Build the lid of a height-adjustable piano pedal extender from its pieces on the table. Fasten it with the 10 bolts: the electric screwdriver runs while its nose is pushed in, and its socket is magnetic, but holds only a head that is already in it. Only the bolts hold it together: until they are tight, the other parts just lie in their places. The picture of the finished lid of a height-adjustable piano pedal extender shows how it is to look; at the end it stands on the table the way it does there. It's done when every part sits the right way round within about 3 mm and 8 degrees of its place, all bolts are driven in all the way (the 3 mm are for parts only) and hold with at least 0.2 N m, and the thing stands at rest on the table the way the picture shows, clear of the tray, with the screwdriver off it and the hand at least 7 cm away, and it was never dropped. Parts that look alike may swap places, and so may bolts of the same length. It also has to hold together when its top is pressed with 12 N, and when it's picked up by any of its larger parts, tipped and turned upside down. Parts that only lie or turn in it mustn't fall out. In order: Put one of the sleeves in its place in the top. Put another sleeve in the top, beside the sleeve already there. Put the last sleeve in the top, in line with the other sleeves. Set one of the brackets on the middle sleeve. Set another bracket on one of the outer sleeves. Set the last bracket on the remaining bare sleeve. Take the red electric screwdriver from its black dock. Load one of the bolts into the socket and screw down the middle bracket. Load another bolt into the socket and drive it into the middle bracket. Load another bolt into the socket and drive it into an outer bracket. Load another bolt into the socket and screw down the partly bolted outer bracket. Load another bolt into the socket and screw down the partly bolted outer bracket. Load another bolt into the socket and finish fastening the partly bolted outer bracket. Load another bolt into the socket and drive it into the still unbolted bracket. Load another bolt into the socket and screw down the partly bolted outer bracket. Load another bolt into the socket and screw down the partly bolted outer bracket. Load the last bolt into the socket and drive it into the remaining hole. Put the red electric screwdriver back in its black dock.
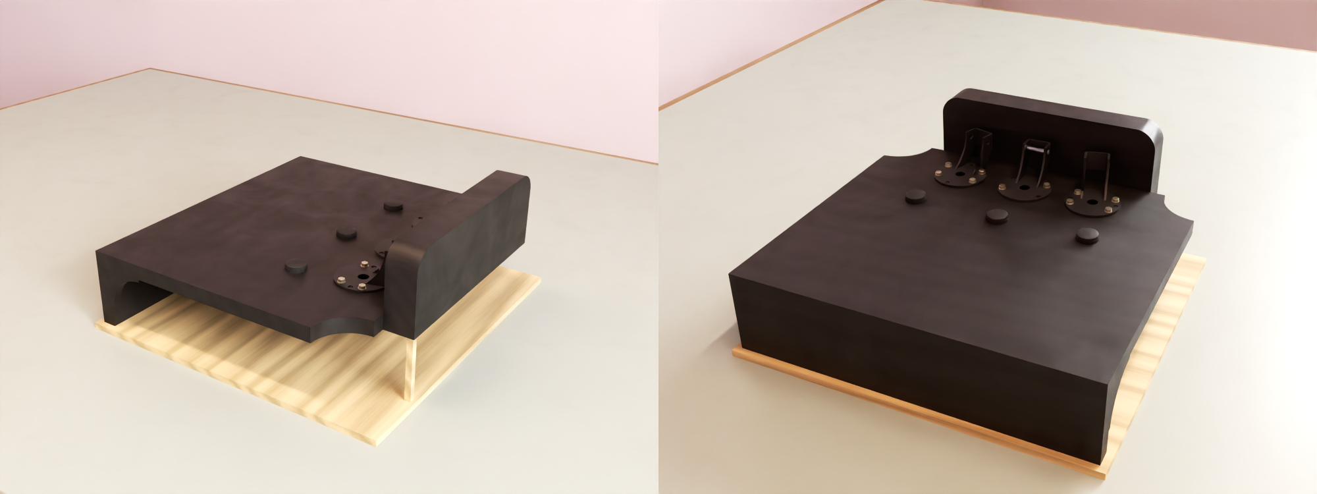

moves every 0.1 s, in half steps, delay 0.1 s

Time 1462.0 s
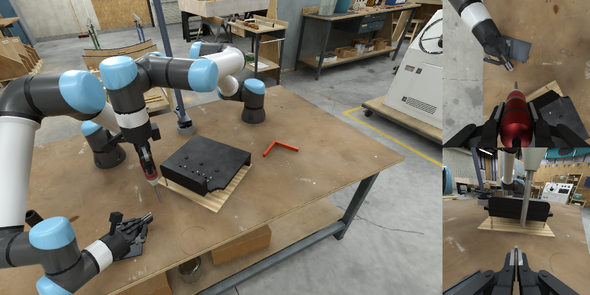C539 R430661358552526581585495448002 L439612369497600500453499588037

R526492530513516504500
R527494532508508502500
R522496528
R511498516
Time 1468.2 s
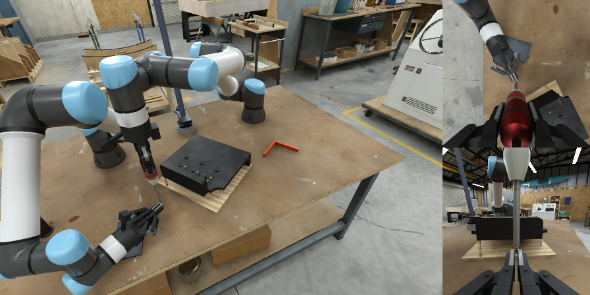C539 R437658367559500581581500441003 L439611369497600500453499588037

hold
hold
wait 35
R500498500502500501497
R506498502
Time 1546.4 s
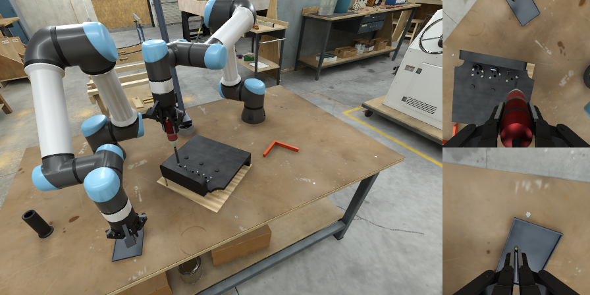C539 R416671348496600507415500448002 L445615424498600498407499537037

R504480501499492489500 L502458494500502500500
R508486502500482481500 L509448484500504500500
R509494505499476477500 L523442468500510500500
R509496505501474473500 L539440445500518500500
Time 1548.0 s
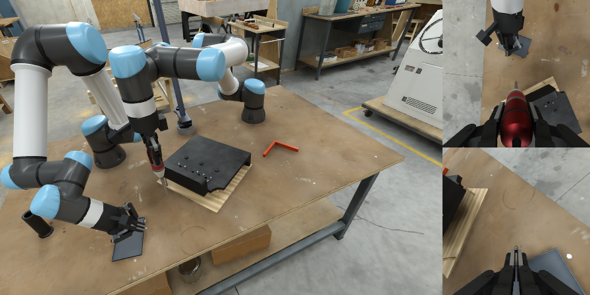C539 R424665352556579525488538408002 L442609372497600500451499587037

R507496504501472471500 L480516483498506499500
R509496505501474473500 L492504493500502500500
R509496505501474473500
R507494504499474472500
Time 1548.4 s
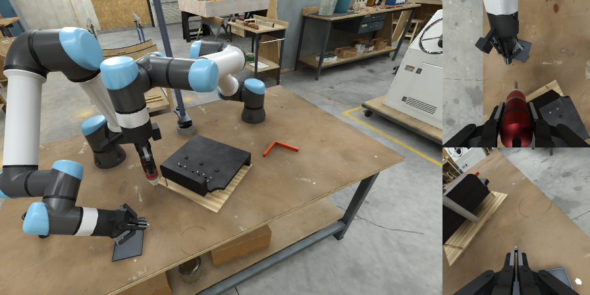C539 R426664353566566537514537408002 L439611370497600500453499588037

R506494506501472471500
R506494506501472471500
R506494506501472473500
R506494506501472473500
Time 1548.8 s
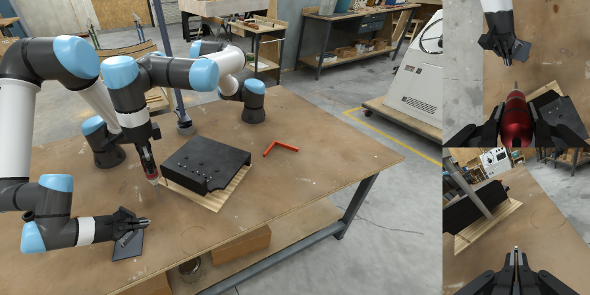C539 R427662355569552550539531413002 L439612370497600500453499588037

R508496507501472471500
R506496506501472471500
R506496506501472473500
R506496506501472473500
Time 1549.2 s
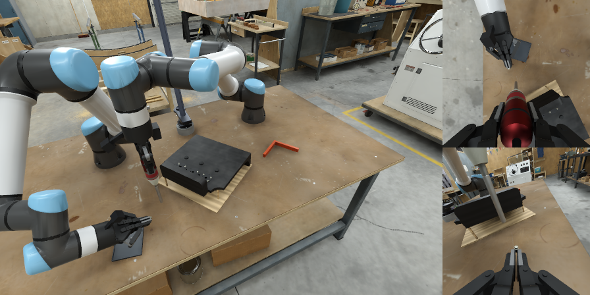C539 R429661356567538564561519423002 L439612370497600500453499588037

R506498508501472471500
R506496506501472471500
R510496514500476475500
R520496528500482481500
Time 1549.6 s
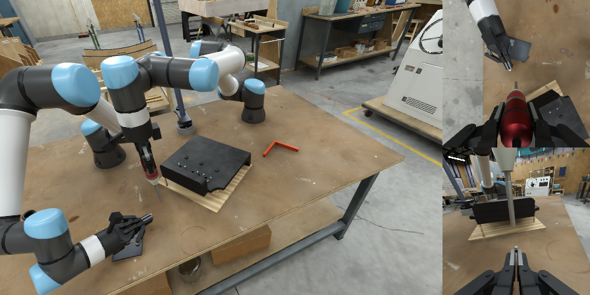C539 R430660358560526576578505437002 L439612370497600500453499588037

R526496536500488487500
R524496535
R517498525
R509500511
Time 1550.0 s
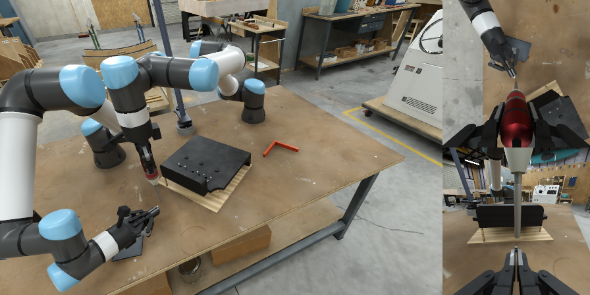C539 R435659365557522579581500441002 L439612370497600500453499588037

hold
hold
hold
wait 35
R500500500500500500508
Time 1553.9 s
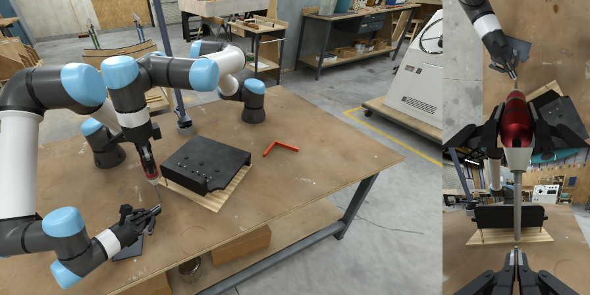C539 R435660365557523579581500441002 L439612370497600500453499588037

R502500501503500499500
R504500499506500496500
R506500502511500491500
R504500508516500489500
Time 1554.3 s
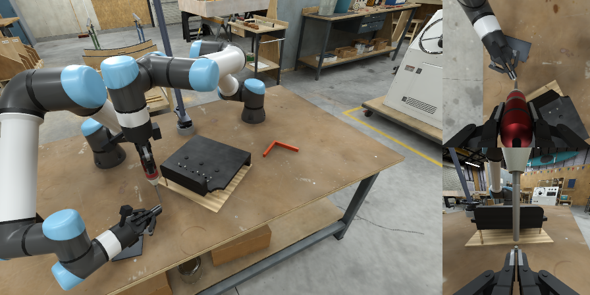C539 R436660365558518580581500441003 L439612370497600500453499588037

R504502508519500487500
R504502508518500489500
R504502506514498490500
R503500503509500492500
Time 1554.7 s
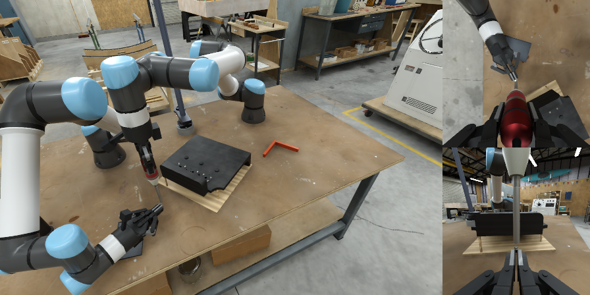C539 R437660367559503581581500441003 L439612370497600500453499588037

R501498503506500496500
hold
R500496500
R500496500
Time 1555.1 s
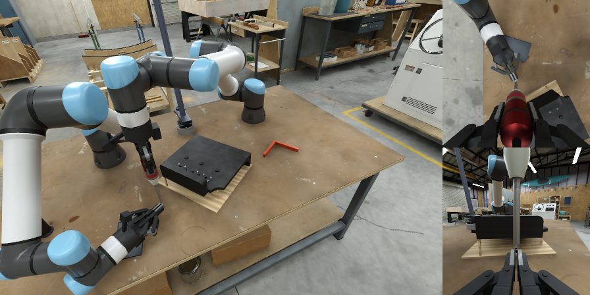C539 R437659367559500581581500441003 L439612370497600500453499588037

R500496500
R500496500
R500494500
R500494500
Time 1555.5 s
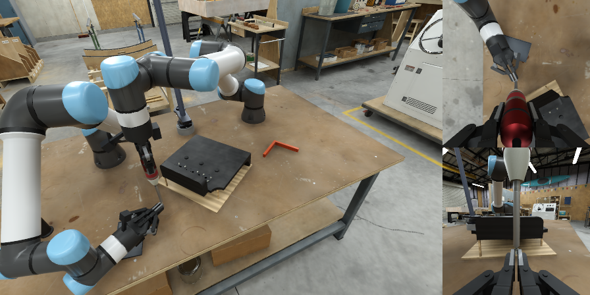C539 R437658367559500581581500441003 L439611370497600499453499588037

R500494500
hold
hold
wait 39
R502498501502500501506
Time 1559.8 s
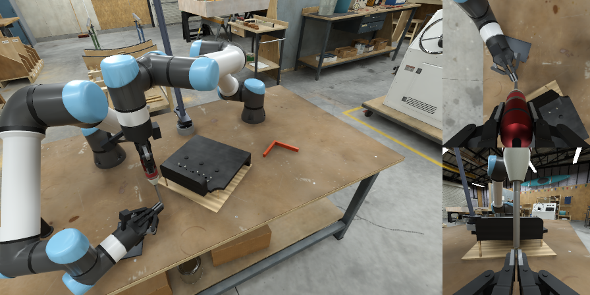C539 R437658367559500581581500441003 L439611370497600499453499588037

R506500500
R508500501
R499500502501500498500
R489500501
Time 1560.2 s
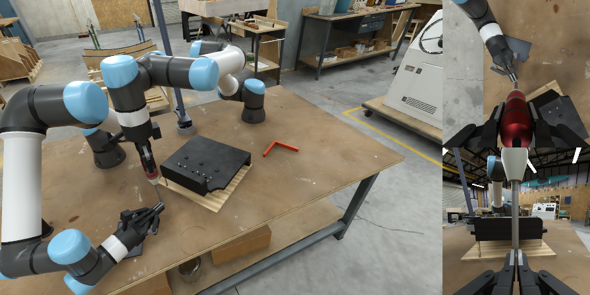C539 R438658367558500581581501442002 L439611370497600500453499588037

R491500501
R499498504
R506496502 L500500500500492500500
R509496499 L500500500500480500500
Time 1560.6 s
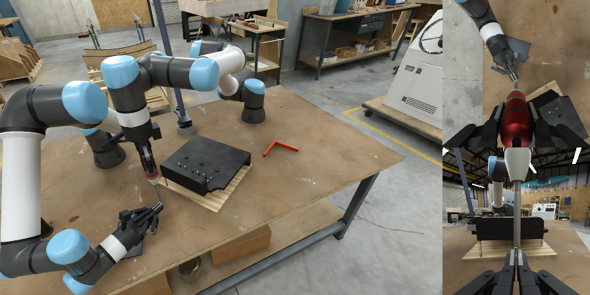C539 R437658368559500581581500441002 L439611370497600500452499588037

R508496501 L498500499500464500500
R502496501 L498502499501448503500
R493496502 L500502500501438503500
R487498502 L500502500504436501500
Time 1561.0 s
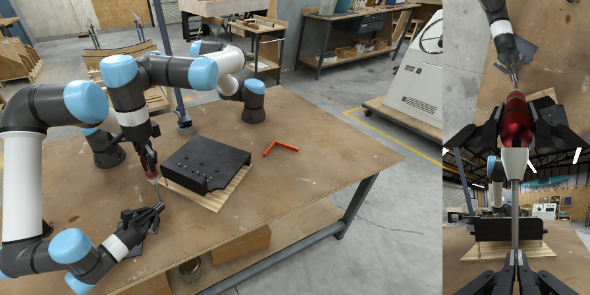C539 R438658368558500581581500442002 L439611370497600499428498569037

R492498504 L500502500504436501500
R499498502 L503504499502434501500
R501496503 L503502499502436501500
R497496501 L501502498502436501500
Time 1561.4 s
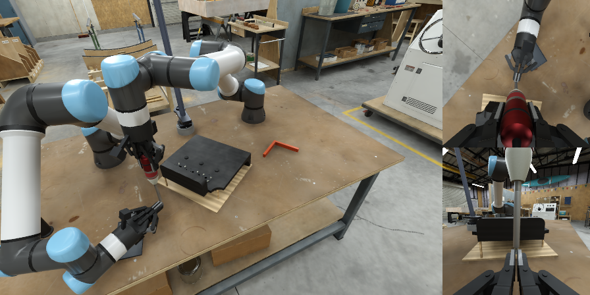C539 R437658368559500581581500441002 L439611370496600499404497527037

L500502500502436501500
R498496499 L502502501502442501500
L501502503502472501500
L500502500500504500500
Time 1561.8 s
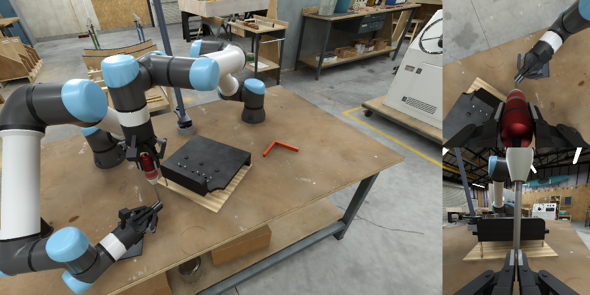C539 R436657368558500581581500442002 L439611369496600499401496484037

R499498502 L500504500501520498500
L500504500501522498500
L500504500500520500500
R500498500 L500502500500516500500
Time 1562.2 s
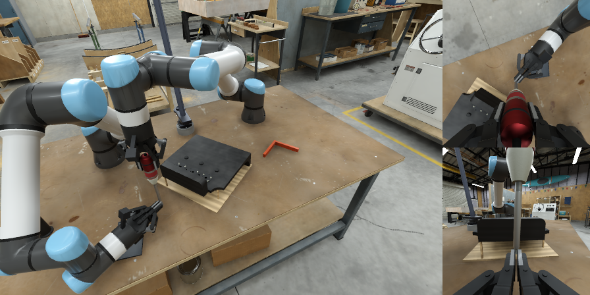C539 R436658369559500581581500441002 L439611370496600499400496496037

R500500500
hold
hold
hold
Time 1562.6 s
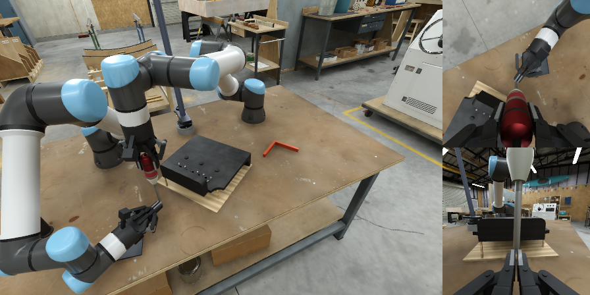C539 R436658369559500581581500441002 L439611370496600499400496501037

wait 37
R499500502
R498500506
R499500502
R501500490
R504500487
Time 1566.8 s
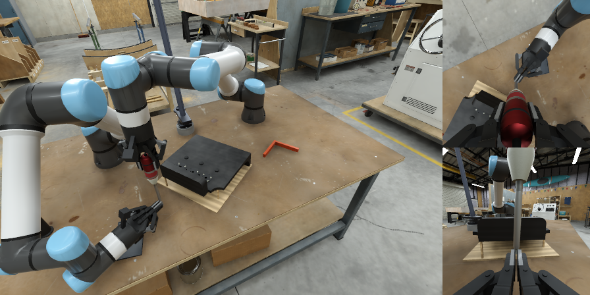C539 R436658368558500581581500442002 L439611369496600499400496502037

R506498494
R503496503 L499500504503506499500
R499496510 L499500504502512501500
R496496511 L499502502502526501500
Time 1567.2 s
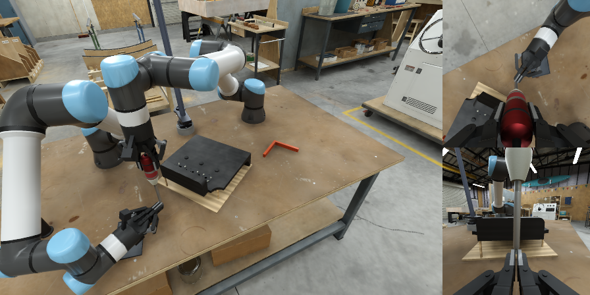C539 R437658369559500581581500441002 L439611370497600499400497506037

L500502500500544500500
R501496498 L501502498496558499500
R504496487 L501502498494564498500
R504496489 L503502499497564497500
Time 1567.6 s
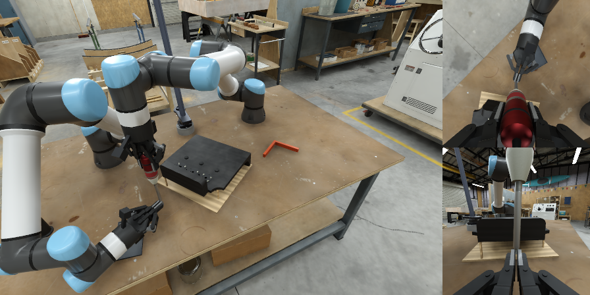C539 R437658368559500581581500441002 L439611369496600499410497544037

R503498499 L501504503499564497500
L501506503499566497500
R502498501 L499502502499566497500
R503498499 L500500500499566497500
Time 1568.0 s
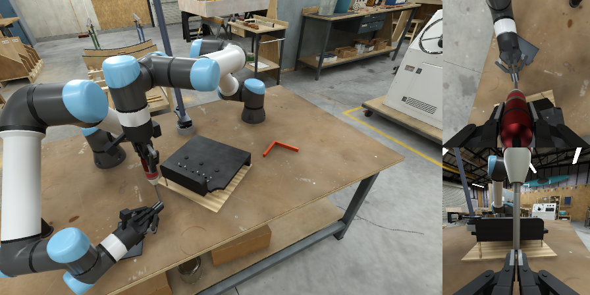C539 R437658368559500581581500441002 L439611370496600499441499581037

L500500500499564497500
R501498498 L498500499498546499500
R500498500 L498500499498514499500
L498500499500488500500
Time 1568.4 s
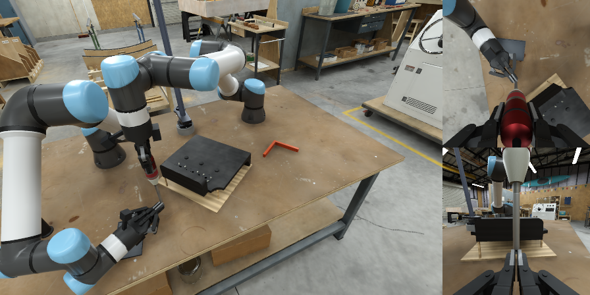C539 R438658368559500581581500441002 L439611370497600499469500595037

R499496502 L501500498500478500500
L501500498500478500500
R500498500 L501502498500482500500
R500502500 L501502498500488500500
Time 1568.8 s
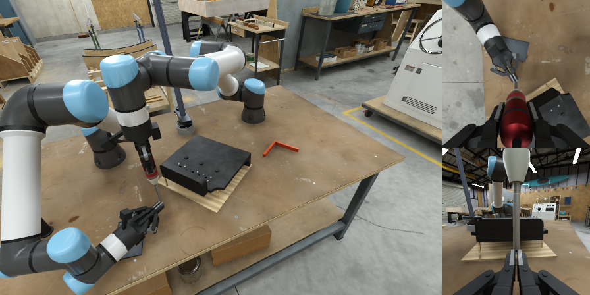C539 R438657368559500581581500441002 L439611370497600500455499589037

hold
hold
L500500500
hold
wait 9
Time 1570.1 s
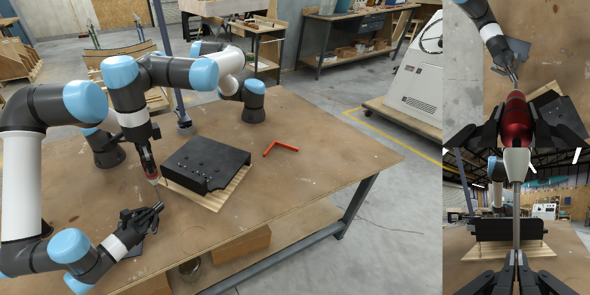C539 R438658368559500581581500441002 L439611370497600500453499588037

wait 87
R499500502500500500514
hold
hold
hold
hold
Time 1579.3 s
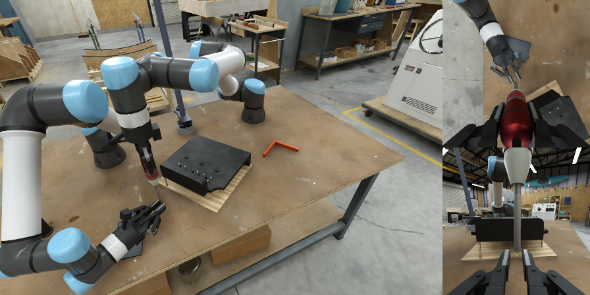C539 R438658368559500581581500441020 L439612370497600500453499588037

R493504489
R485508476
R474504464497500503500
R466494457491500508500 L500496500
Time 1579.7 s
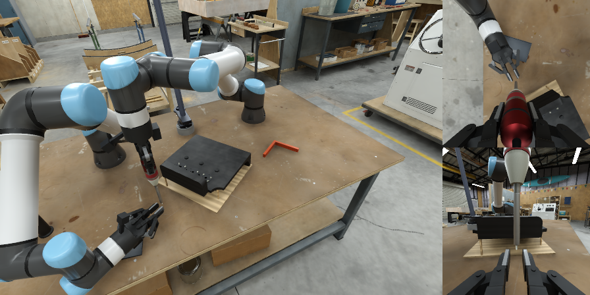C539 R434659364559501581581501441020 L439612370497600500453499588037

R463486458481500513500 L506484502500498500500
R469480467475500517500 L515468507500496500500
R471474474470500520500 L534450519500490500500
R471476480470500522500 L555438533500482500500
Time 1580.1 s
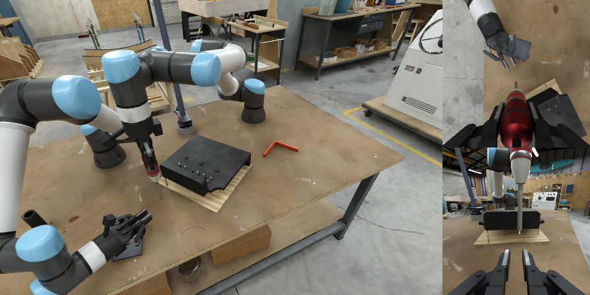C539 R427655356557521579581500441020 L443606372497600500450499586037

R472476482470500522500 L565434545500474500500
R476474484470500522500 L563436557500468500500
R477472488469500524500 L553448568500466500500
R477472494469500524500 L541464581500464500500
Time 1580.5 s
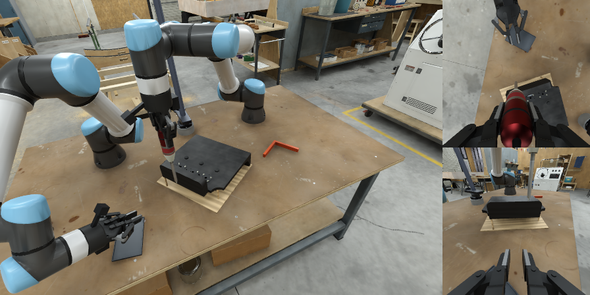C539 R421649352552547572581501441020 L456593383497600498432499573037

R478472497468500521500 L521488589503462499500
R479474499468498521500 L500508589503462499500
R480474504470498522500 L481530589501464498500
R480474508470500522500 L468544584501468498500
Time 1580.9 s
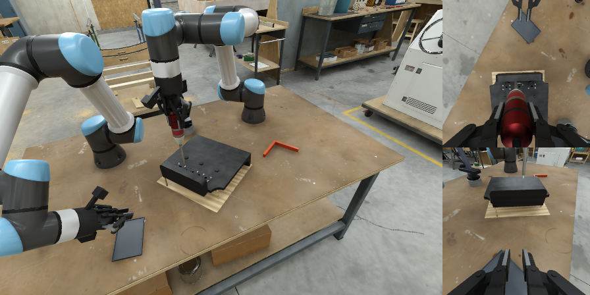C539 R416644352543569559581500441020 L457595402498600498414499551037

R482472509469500524500 L466550571500474500500
R484472510469500524500 L470546551500482500500
R483472513470500522500 L481544532502490501500
R483472520470500522500 L491546516
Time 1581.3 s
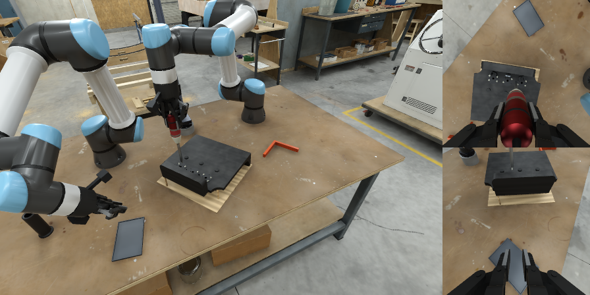C539 R412638354530586541581500441020 L451606414499600498407500538037

R484474524470500522500 L499542504
R487472525469498524500 L498534499
R489472528469498524500 L498520499
R490472530470500522500
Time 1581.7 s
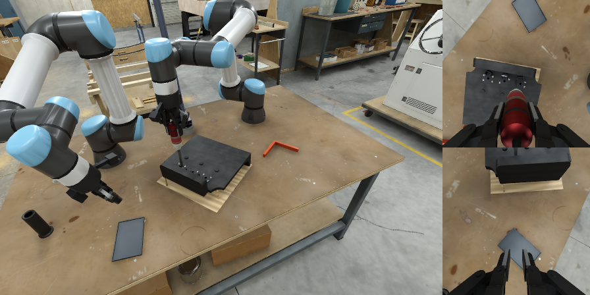C539 R409632360515597520581500441020 L451614415498600499407499538037

R489476532473500518500 L500498500
R491478528475500517500
R496484520483500513500
R498488514489500509500
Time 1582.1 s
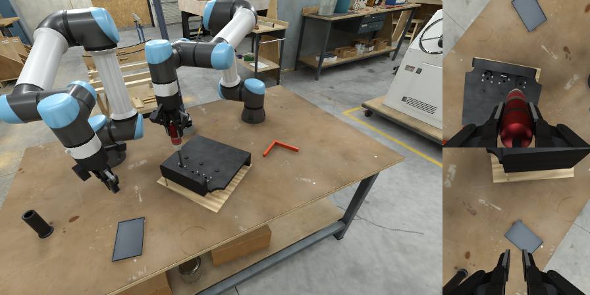C539 R408627365503600503581499441020 L451614415498600499407499538037

R499494508494500506500
hold
hold
hold
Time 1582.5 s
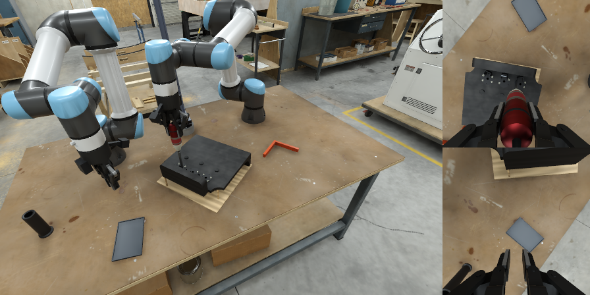C539 R407626366500600500581500441020 L451614415498600499407499538037

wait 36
L498496499
hold
L498498499
hold
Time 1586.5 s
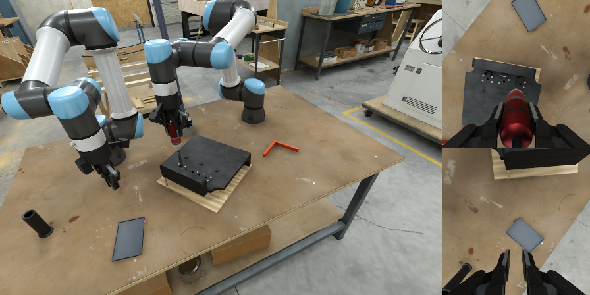C539 R408626366500600500581500441020 L450614415498600499407499538037

L497500501
L497500501
L497502501
L500504500
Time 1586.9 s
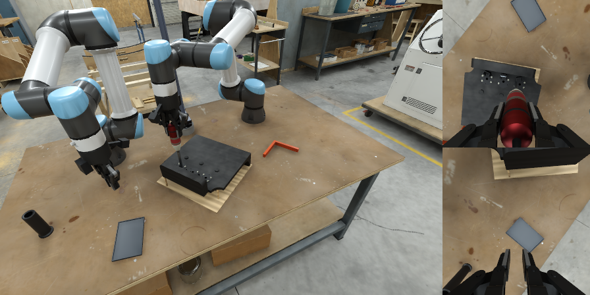C539 R408626366500600500581500441020 L450614415498600499407499538037

L499504502
hold
hold
hold
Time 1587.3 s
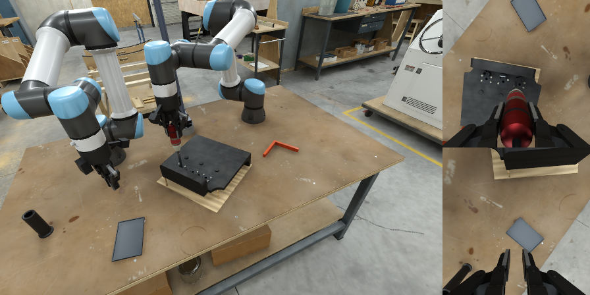C539 R408626366500600500581500441020 L450615415498600498407499538037

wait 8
L503498499
L503496499
hold
hold
L501500498
L499502497
